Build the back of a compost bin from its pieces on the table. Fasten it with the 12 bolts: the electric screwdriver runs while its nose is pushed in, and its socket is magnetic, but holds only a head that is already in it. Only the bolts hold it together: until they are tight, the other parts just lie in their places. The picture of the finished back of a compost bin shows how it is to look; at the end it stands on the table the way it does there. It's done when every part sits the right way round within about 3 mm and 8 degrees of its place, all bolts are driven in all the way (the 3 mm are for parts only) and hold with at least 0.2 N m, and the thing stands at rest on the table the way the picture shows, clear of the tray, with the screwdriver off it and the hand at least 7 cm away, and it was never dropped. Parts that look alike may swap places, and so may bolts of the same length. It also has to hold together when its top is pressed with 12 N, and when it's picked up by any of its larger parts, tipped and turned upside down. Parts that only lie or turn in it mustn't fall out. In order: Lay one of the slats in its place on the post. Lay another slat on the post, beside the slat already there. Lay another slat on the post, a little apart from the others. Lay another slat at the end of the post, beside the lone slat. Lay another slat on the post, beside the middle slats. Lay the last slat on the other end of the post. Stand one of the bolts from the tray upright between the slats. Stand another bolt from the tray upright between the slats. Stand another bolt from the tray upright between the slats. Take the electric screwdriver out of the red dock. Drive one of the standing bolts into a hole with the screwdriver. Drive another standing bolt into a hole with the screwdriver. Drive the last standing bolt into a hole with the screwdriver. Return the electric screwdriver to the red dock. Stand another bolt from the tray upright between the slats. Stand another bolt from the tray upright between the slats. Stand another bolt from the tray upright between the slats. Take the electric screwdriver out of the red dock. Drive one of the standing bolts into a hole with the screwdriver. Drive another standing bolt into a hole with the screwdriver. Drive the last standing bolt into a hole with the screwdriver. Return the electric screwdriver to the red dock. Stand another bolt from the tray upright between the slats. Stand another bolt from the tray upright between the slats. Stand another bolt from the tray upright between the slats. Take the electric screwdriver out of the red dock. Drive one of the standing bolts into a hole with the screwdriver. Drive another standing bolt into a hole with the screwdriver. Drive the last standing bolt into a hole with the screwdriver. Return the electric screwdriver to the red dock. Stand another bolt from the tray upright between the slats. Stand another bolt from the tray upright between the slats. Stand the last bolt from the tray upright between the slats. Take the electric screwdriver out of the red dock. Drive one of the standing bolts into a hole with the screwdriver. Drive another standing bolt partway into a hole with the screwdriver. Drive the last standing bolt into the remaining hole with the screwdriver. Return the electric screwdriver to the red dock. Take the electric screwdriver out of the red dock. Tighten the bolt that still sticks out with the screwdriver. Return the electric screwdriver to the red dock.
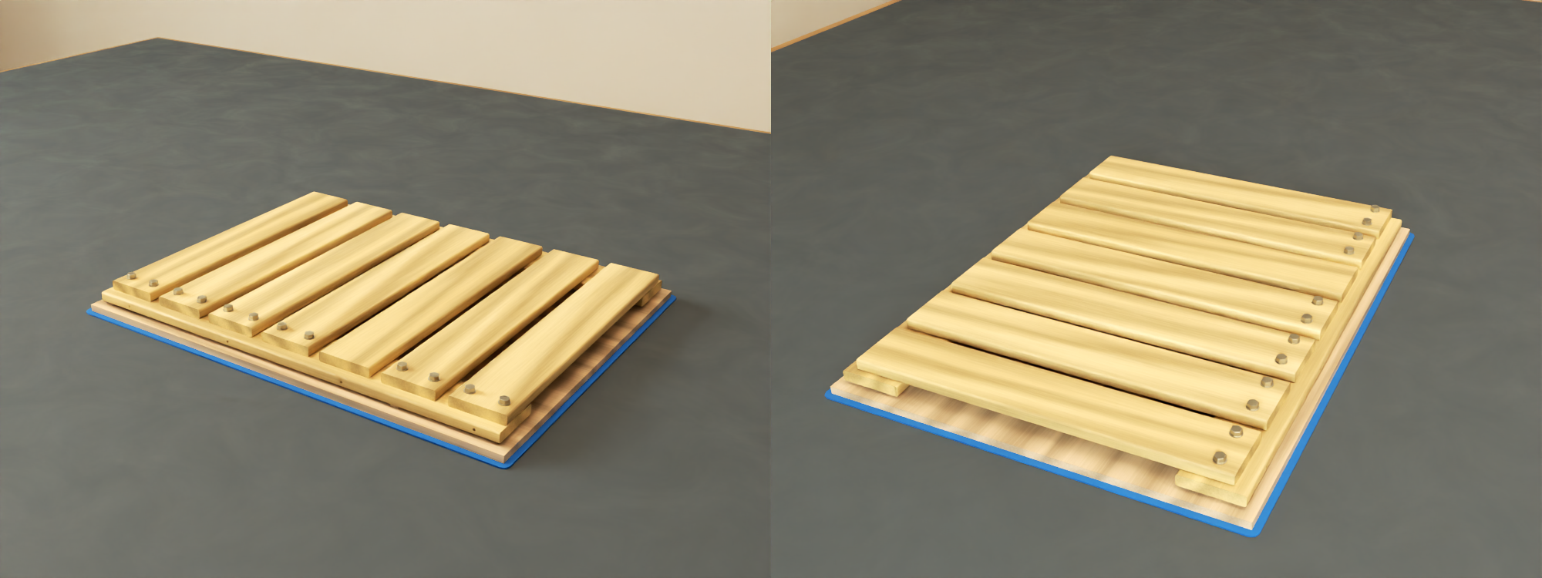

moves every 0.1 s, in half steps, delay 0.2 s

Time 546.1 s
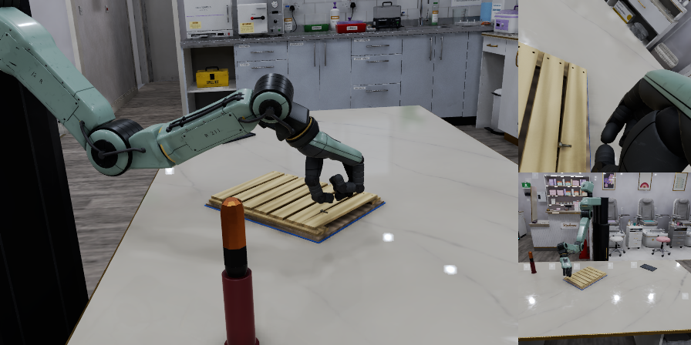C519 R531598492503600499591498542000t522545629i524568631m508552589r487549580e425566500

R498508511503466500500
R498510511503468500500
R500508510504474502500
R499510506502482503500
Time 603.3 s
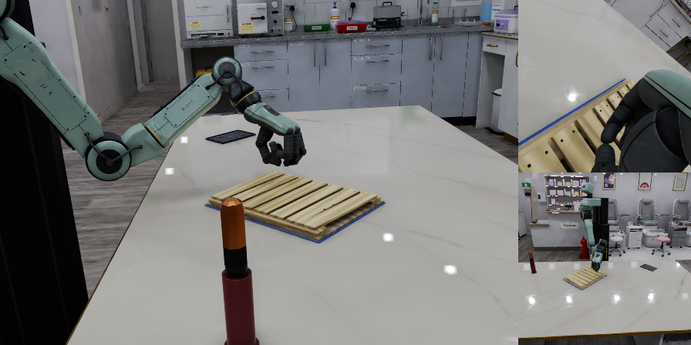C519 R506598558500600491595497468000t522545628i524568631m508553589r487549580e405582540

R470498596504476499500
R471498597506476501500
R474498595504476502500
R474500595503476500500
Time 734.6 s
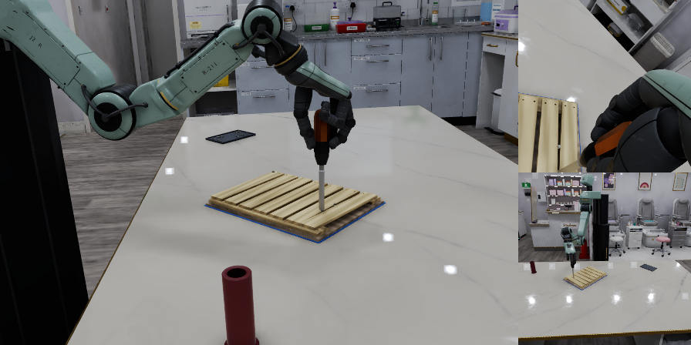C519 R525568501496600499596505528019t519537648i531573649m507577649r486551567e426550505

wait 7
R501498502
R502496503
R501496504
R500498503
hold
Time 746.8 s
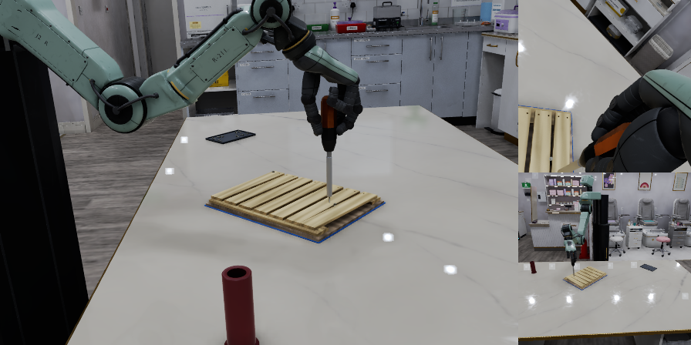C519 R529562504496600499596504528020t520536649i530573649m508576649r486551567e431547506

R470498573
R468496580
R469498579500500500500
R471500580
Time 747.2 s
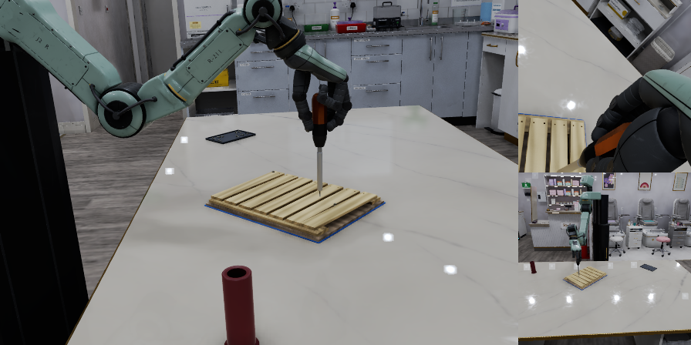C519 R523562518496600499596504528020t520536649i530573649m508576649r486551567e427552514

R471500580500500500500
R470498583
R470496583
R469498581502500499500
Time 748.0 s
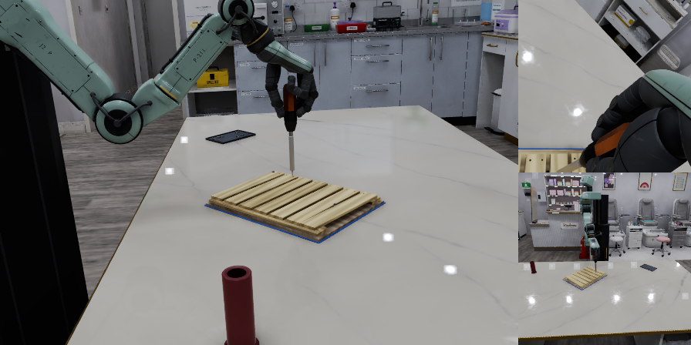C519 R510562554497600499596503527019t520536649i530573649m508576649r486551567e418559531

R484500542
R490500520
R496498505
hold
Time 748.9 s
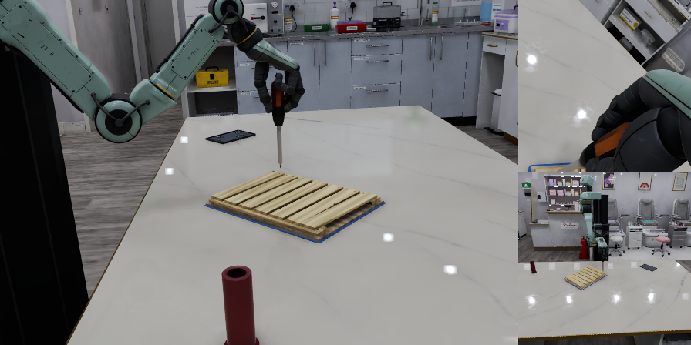C519 R505562566497600499596503527019t520536649i530573649m508576649r486551567e416559536

hold
Rt503538484
Rm499479490
hold
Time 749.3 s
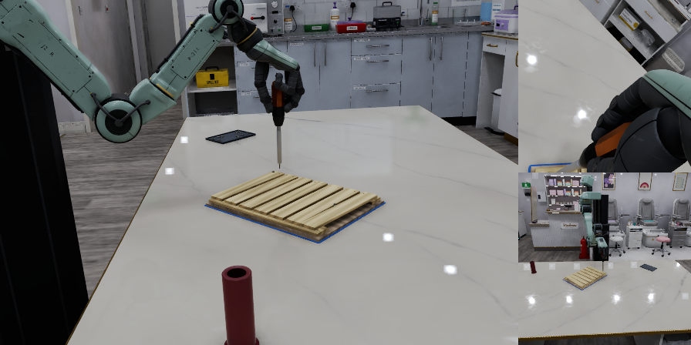C519 R505562566497600499596503527019t519536648i530573649m508577649r486551567e416559536

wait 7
Ri498483493
hold
hold
hold
hold
hold
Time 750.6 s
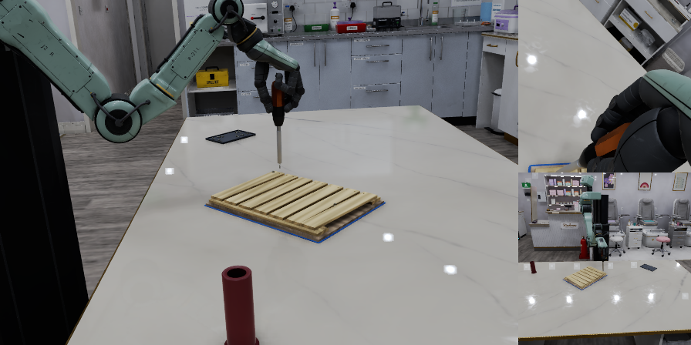C519 R505562566497600499596503527019t519536648i530572649m508577649r486551567e416559536

hold
Rt504539484
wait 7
R497502500
R497506500
R497508500
R497506500
R498504501t505539484
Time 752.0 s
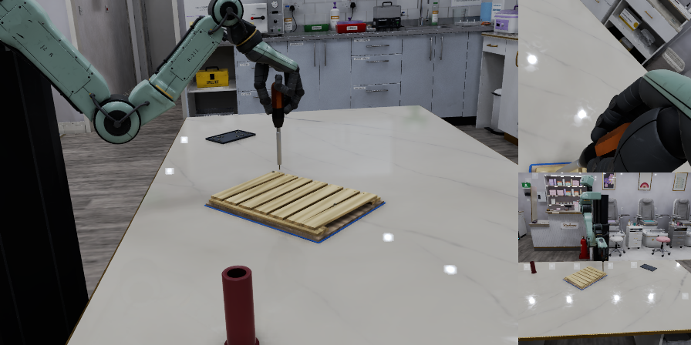C519 R505564566497600499596503527019t519536648i530572649m508577649r486551567e415560536

R500504500
hold
R500500500
hold
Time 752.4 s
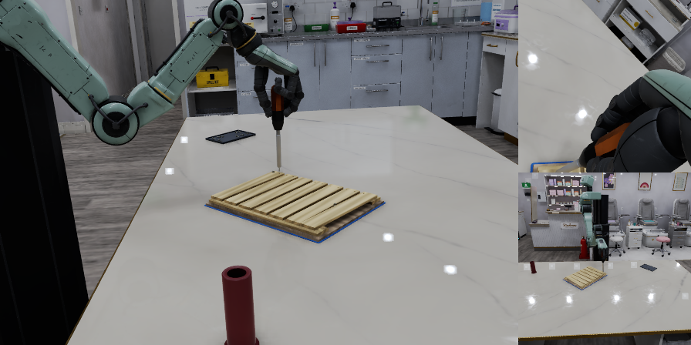C519 R505565566497600499596503527019t519536648i531572649m508576649r486551567e414560535

hold
hold
R500500500
hold
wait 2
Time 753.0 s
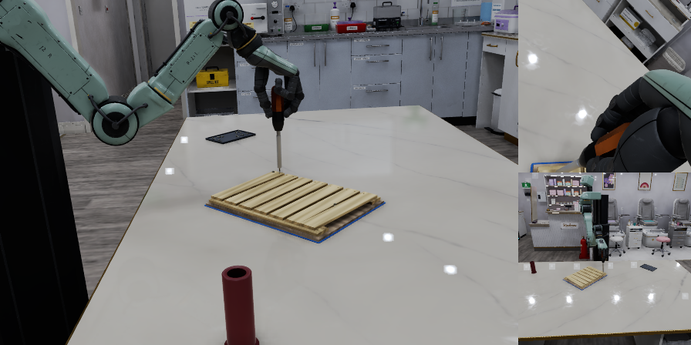C519 R505565566497600499596503527019t519536648i531573649m508576649r486551567e414561535

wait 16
Rt503539484
hold
hold
Rm499479489
Ri497483494
hold
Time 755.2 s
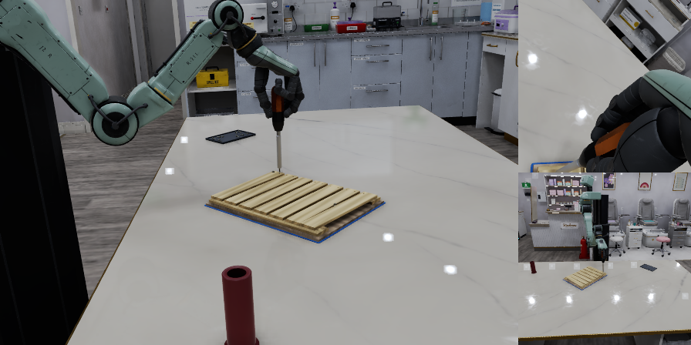C519 R505565566497600499596503527019t519536648i531573649m508576649r486551567e414561535

hold
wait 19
Ri497483493
hold
hold
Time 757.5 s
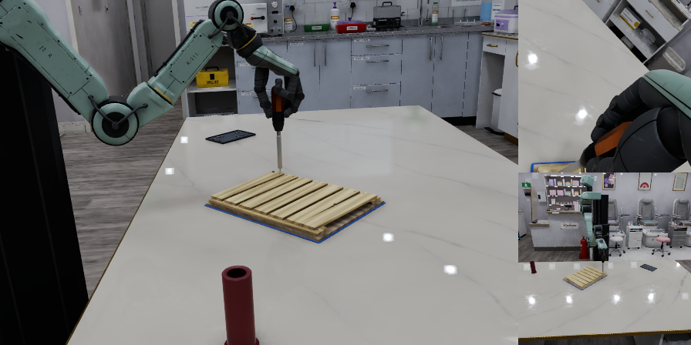C519 R505565566497600499596503527019t519536648i530573650m507576649r486551567e414561535

hold
Rt502539484
hold
hold
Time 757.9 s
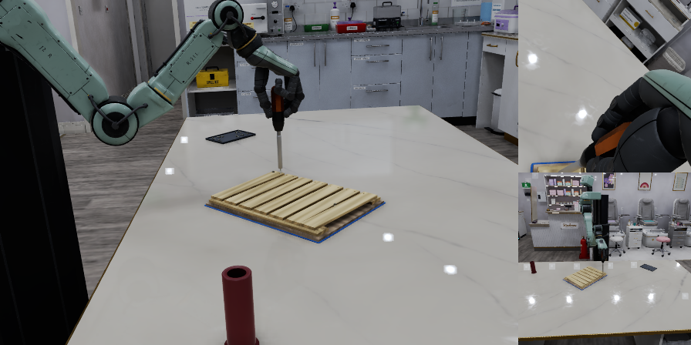C519 R505565566497600499596503527019t519536648i529573649m507576649r486551567e414561535

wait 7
Rm500479490
hold
hold
hold
hold
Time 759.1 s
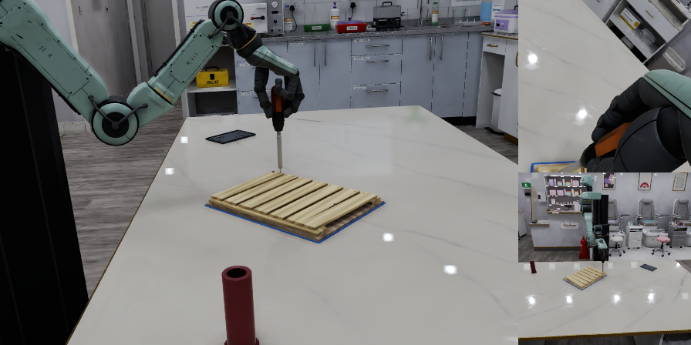C519 R505565566497600499596503527019t519536649i529573649m507576649r486551567e414561535

hold
hold
hold
R497496502
hold
R497496502
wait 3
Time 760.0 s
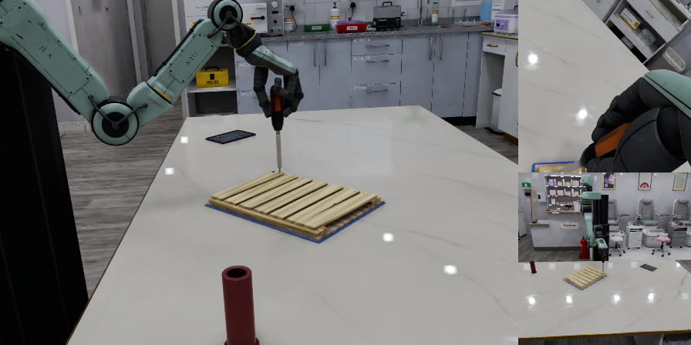C519 R505565567497600499596503527019t519536649i529573649m507576649r486551567e414561536

R497500500t503539483
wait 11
R500498500
hold
hold
hold
hold
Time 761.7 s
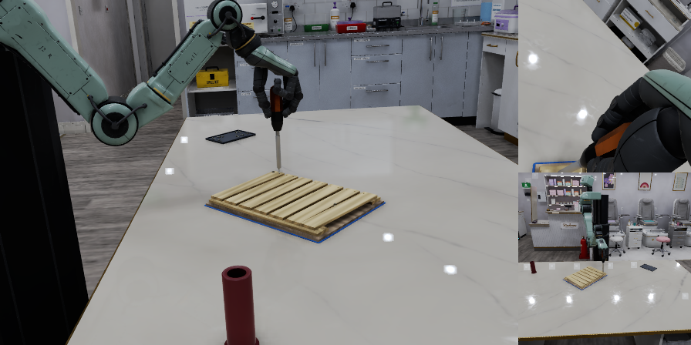C519 R504565567497600499596503527019t519536648i529573649m507576649r486551567e414561536

hold
hold
Ri498484494
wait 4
R500498500t502539484
R500500500
R500500500
R500500500
R498500501
R497500500
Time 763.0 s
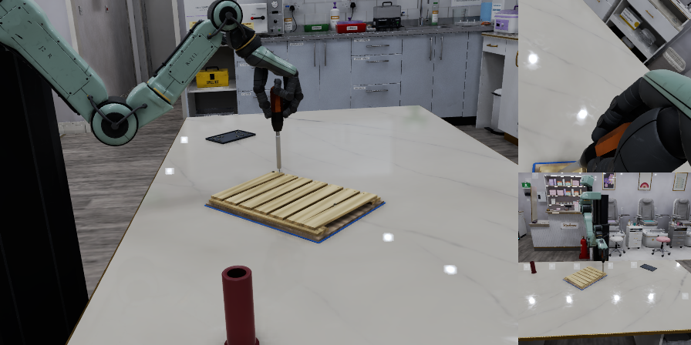C519 R505566567497600499596503527019t518536648i529573649m507576649r486551567e414561536

R498498497
R500498497
R502500499
R503500500
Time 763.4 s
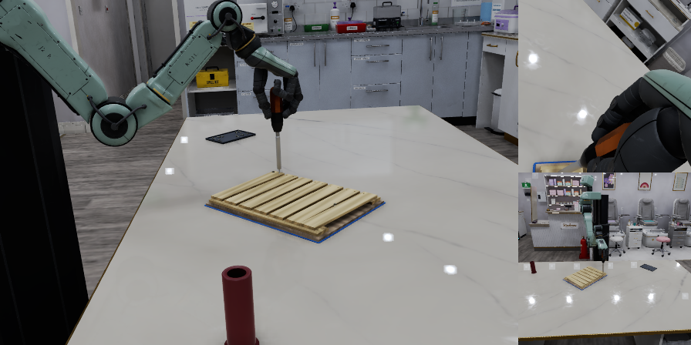C519 R504566567497600499596503527019t518536648i529573649m507576649r486551567e413561535

hold
R500498503
hold
R497498502
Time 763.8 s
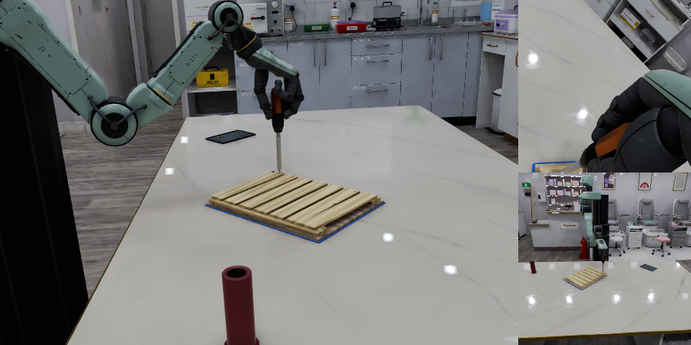C519 R505566567497600499596503527019t518536648i529573649m507576649r486551567e414561536

R496498501t503539483
R496498498
R499500496
hold
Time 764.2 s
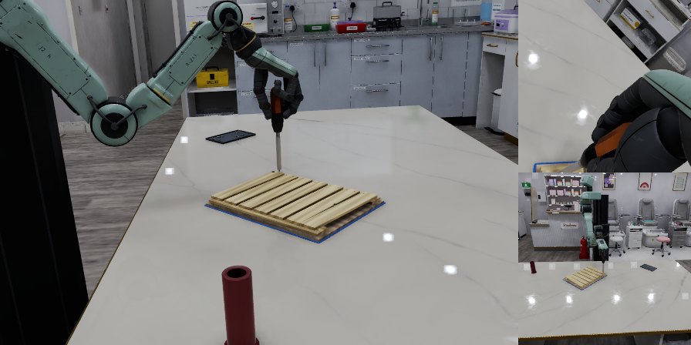C519 R504566567497600499596503527019t518536648i529573649m507576649r486551567e413561536

R502500499
hold
R503498500
R501498502
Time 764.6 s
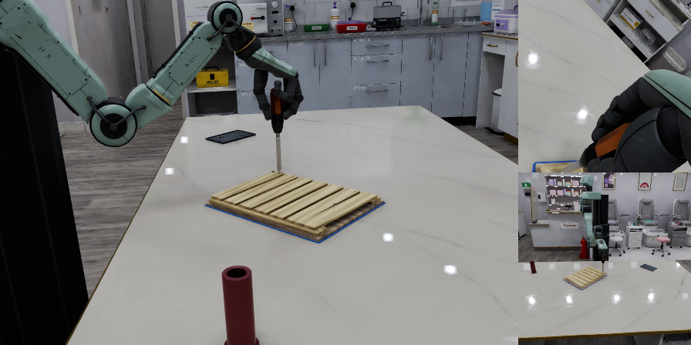C519 R505567567497600499596503527019t518536648i529573649m507576649r486551567e413561535

R498498504
R497498502
R494498499t504539484
hold
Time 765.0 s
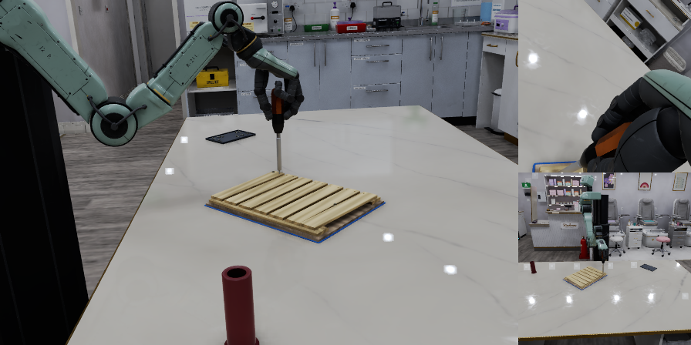C519 R505567567497600499596503528019t518536648i529573649m507576649r486551567e413561536

R499500496
hold
R502500499
R501498502t503539483
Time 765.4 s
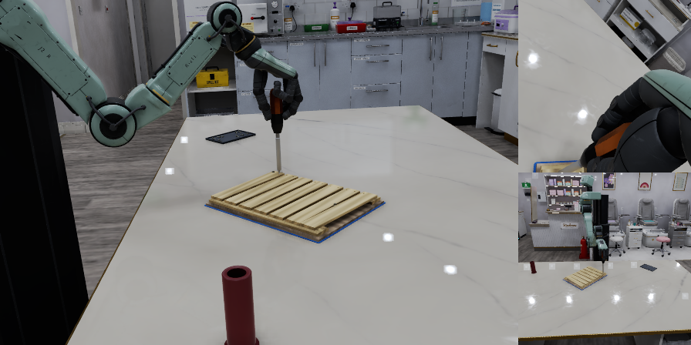C519 R504567567497600499596503527019t518536648i529573649m507576649r486551567e413561535

hold
R498498501
hold
hold
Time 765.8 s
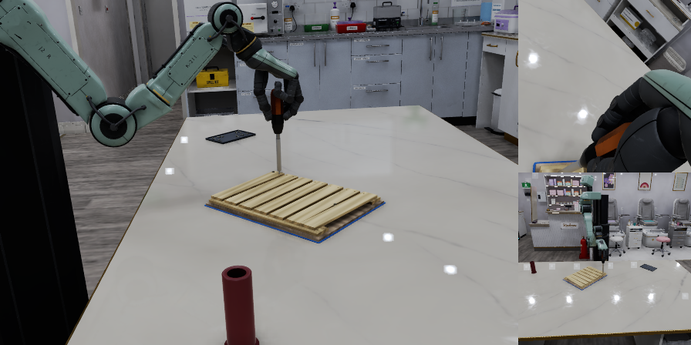C519 R505567567497600499596503527019t518536648i529573649m507576649r486551567e413561535

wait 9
Rt504539483
hold
hold
hold
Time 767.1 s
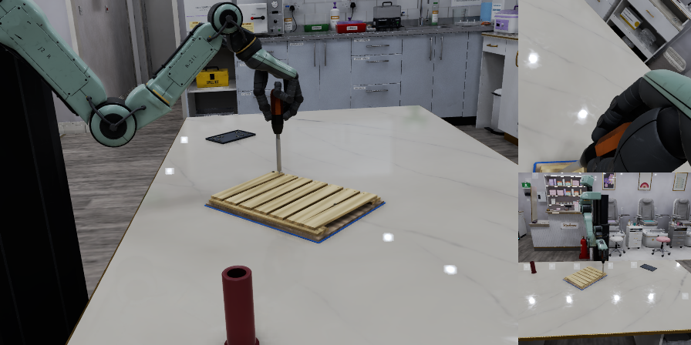C519 R505567567497600499596503527019t518536648i529573649m507576649r486551567e413561535

hold
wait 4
R500500500
R500504500
R500508500
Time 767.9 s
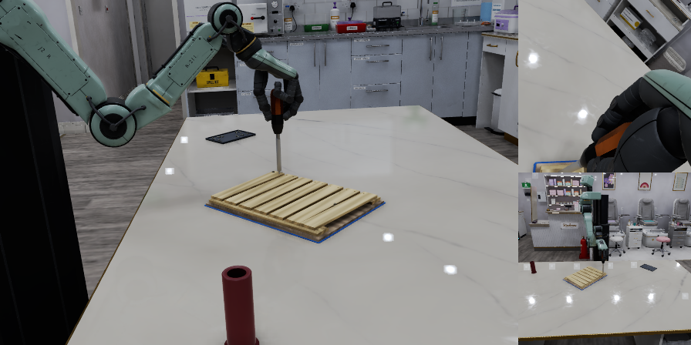C519 R505567567497600499596503527019t519536648i529573649m507576649r486551567e413561535

R500510500
hold
R499508498
hold
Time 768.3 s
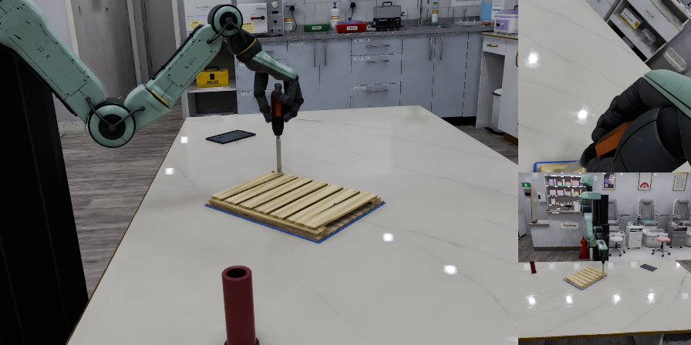C519 R505568567497600499596503527019t519536648i529573649m507576649r486551567e412562535

R500508500
hold
hold
R499508498
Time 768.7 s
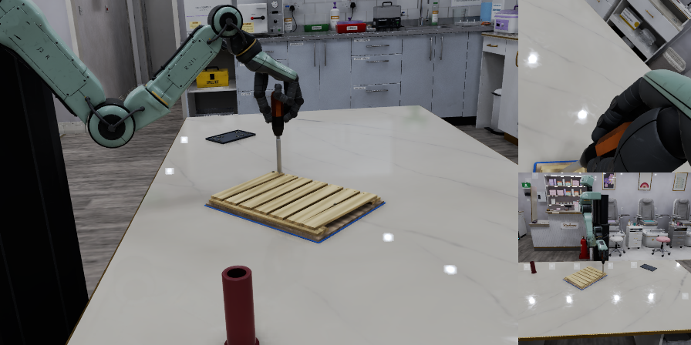C519 R505569567498600499596503527019t519536648i529573649m507576649r486551567e412562535

R499510498
hold
hold
hold
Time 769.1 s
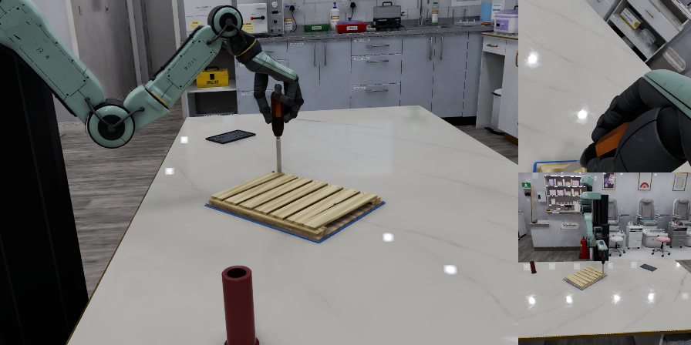C519 R505569567498600499596502528019t518536648i529573649m507576649r486551567e412562535

hold
Rt504538484
hold
hold
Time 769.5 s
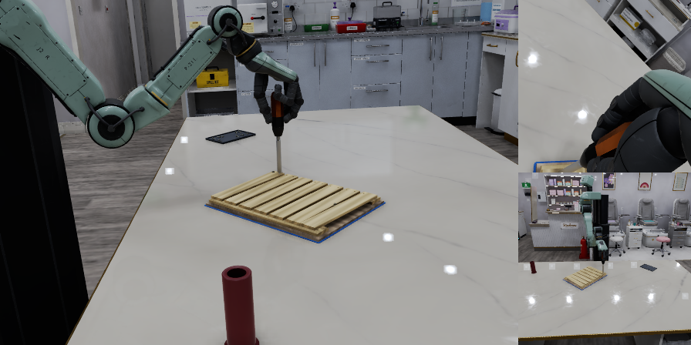C519 R505569567498600499596502528019t519536648i529573649m507576649r486551567e412562535

R498510501i499484494
hold
hold
hold
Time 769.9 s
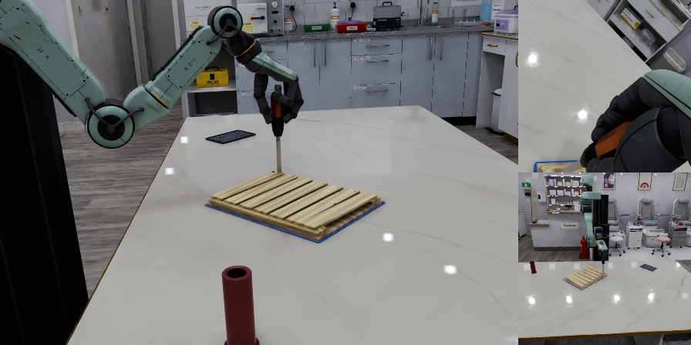C519 R505569567498600499596502528019t519536648i531572649m507577649r486551567e412562535

hold
hold
hold
R499510498
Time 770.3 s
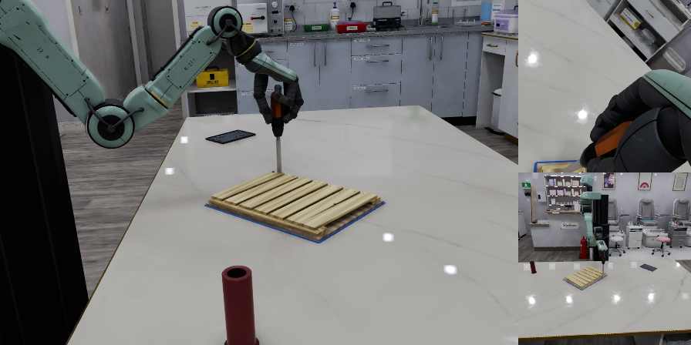C519 R505569567498600499596502528019t519536648i531572649m508577649r486551567e412562535

hold
R500508500
R500508500
Rt504539483
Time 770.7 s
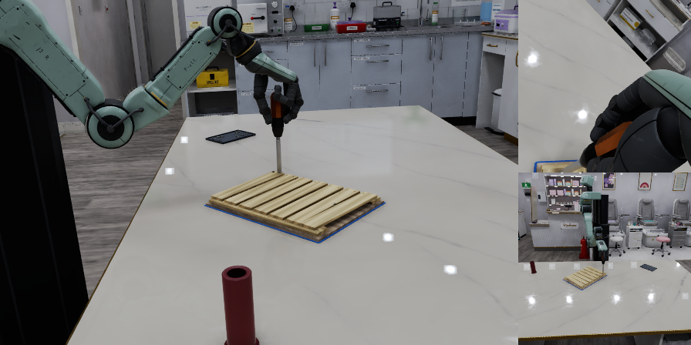C519 R505569567498600499596502528019t519536648i531572649m508577649r486551567e412562535

hold
hold
R499510498
hold
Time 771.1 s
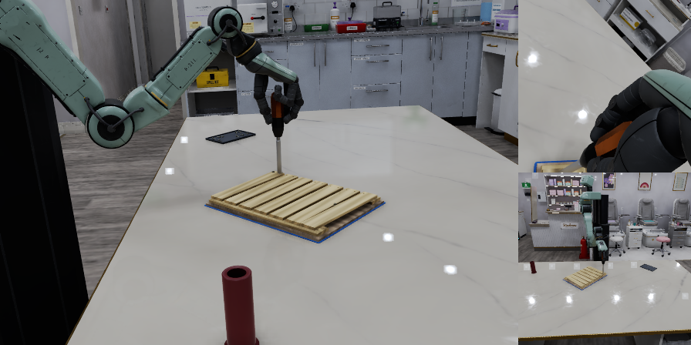C519 R505569567498600499596502528019t519537648i531572649m508577649r486551567e412562535

hold
Rt505538483
hold
hold
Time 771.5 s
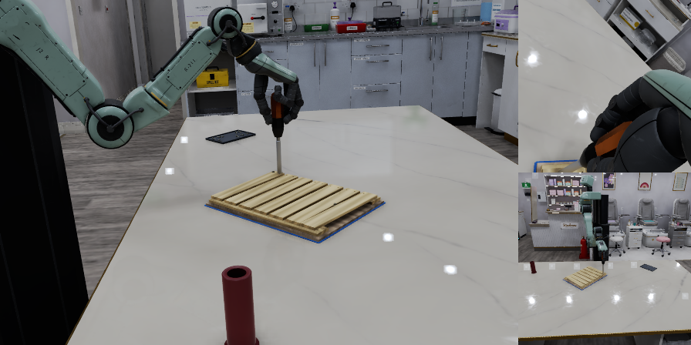C519 R505570567498600499596502528019t519537648i531572649m508577649r486551567e412562535

hold
Rt504538484
R498510501
Ri496484494
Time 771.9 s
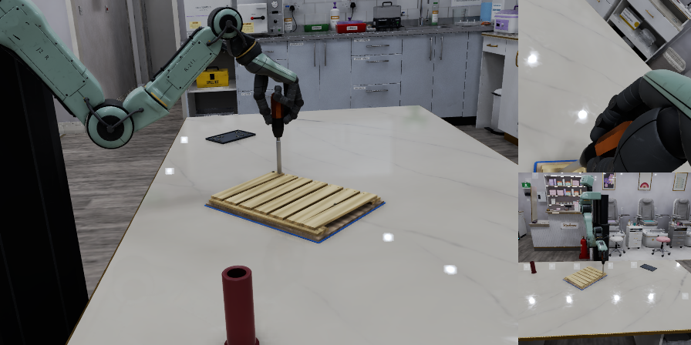C519 R505570567498600499596502528019t519537648i531572649m508577649r486551567e412562535

hold
hold
hold
hold
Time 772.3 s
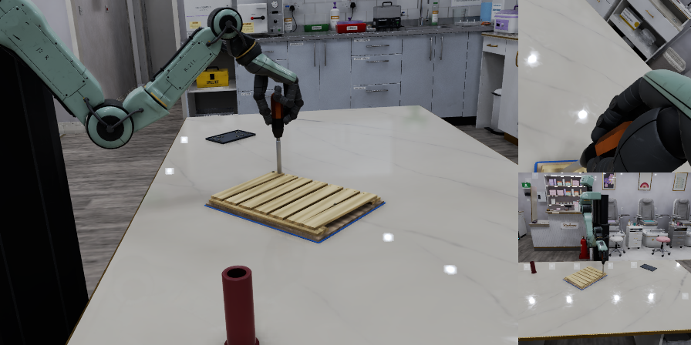C519 R505570567498600499596502528019t519537648i530573649m507576649r486551567e411562535

hold
R499510498
hold
hold
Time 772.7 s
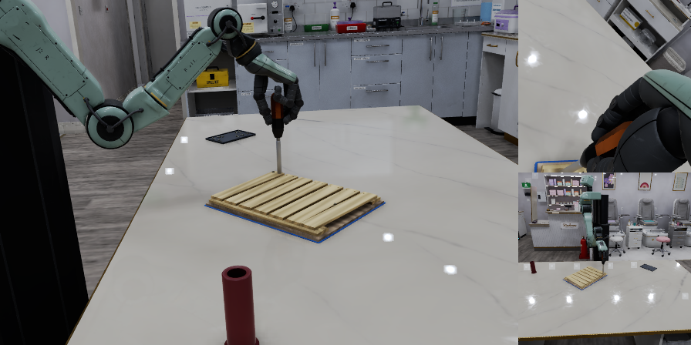C519 R505570567498600499596502528019t519537648i530573649m507576649r486551567e411562535

R500508500
hold
hold
R499510498
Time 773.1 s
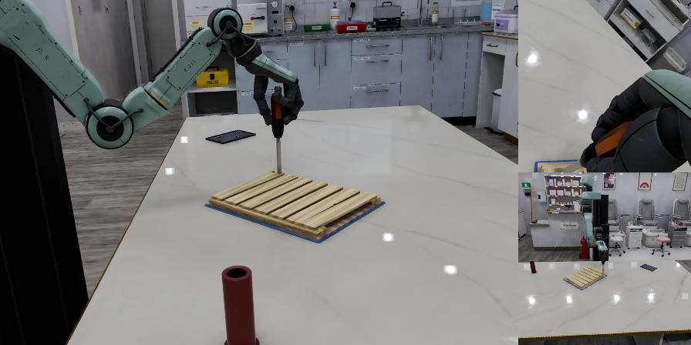C519 R505570567498600499596502528019t519537648i530573649m507576649r486551567e411562535

Rt509538484i498486494m499477489
R500508497t521538485i498491496m499475488
Rt524538485
R499510498i498488496m499476489
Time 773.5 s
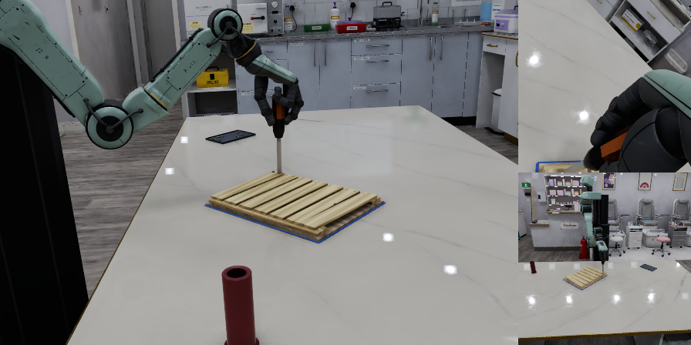C519 R505570567498600500596502528018t511537647i530570648m508578649r486551567e411562535

R500510500t511538484i497485495
Rt505538484i497482494m498478490
Rt502538484i497481493m499480490
Rt501538484
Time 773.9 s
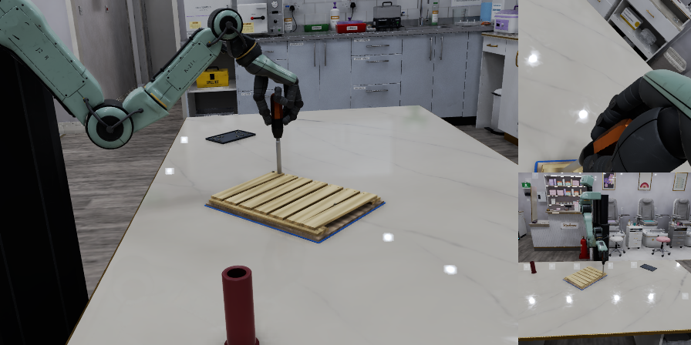C519 R505570567498600500596503528019t524537648i531574650m508575649r486551567e411562535

hold
Ri496482493
hold
Rt500538484
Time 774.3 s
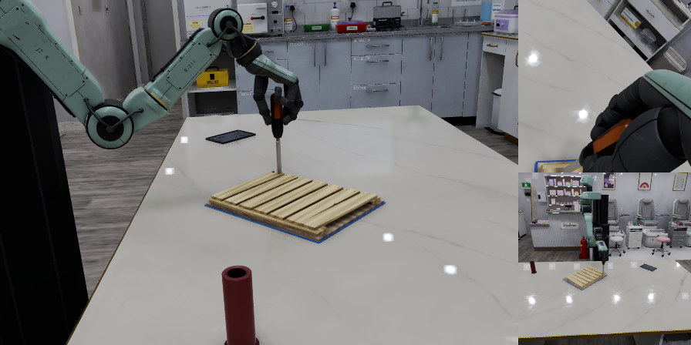C519 R505570567497600499596503527019t524536648i531574649m509575649r486551567e411562535

hold
hold
hold
Rt500538484
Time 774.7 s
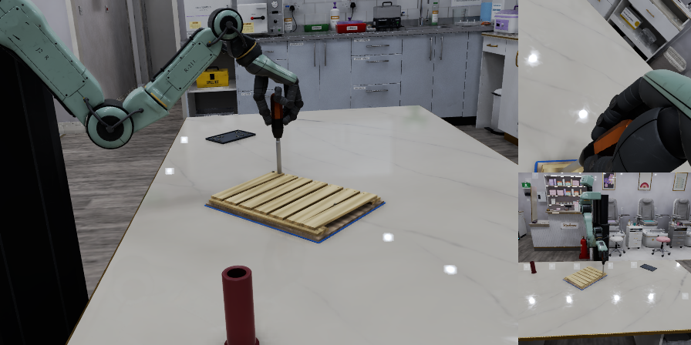C519 R505570567497600499596503527019t523536648i530574649m508575649r486551567e411562535

hold
hold
hold
Ri498483494
Rt500538484
